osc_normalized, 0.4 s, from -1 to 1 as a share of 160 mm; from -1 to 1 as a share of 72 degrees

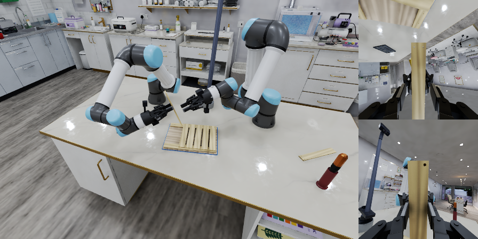R 486 -94 262, -57 75 33, 81 57 13, 36. L 433 -16 252, 58 -74 -35, 81 57 13, 48. Camera 1223 292 805, -73 -32 -60, -39 92 -3

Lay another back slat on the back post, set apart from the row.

[0.000, 0.000, 0.000, 0.000, 0.000, 0.000, 0.25, 0.090, -0.113, -0.055, -0.004, -0.010, 0.007, -0.12]
